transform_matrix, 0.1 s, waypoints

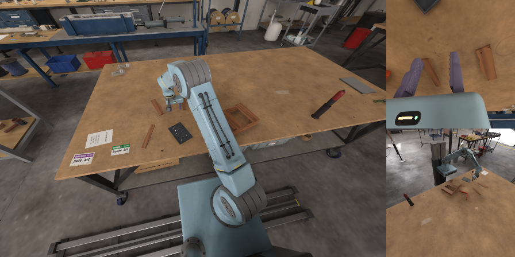R 632 186 94, -1 0 -100, -5 100 0, 48. Base. Camera 13 170 675, 60 -12 -79, -20 -98 0
matrix: -0.999 -0.050 -0.005 0.632 -0.050 0.999 -0.001 0.186 0.005 -0.001 -1.000 0.094; gripper: 0.048
base: 0.000 0.000 0.000

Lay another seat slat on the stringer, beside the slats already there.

matrix: -0.999 0.035 0.001 0.680 0.035 0.999 -0.003 0.138 -0.001 -0.003 -1.000 0.084
